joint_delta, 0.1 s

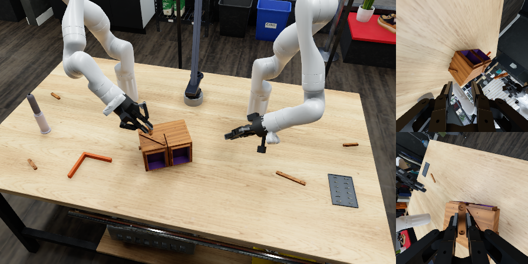R joints -15 29 -33 103 -35 48 39, 476 -67 244, 0 66 -75, 48 -65 -58, 13. L joints -28 32 -1 120 -50 70 21, 393 249 187, 1 -81 -58, 67 -42 61, 36. Camera 1250 296 1046, -69 -15 -70, -22 98 1

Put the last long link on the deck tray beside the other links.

R596479544475634501460487 L512472542504559458442500
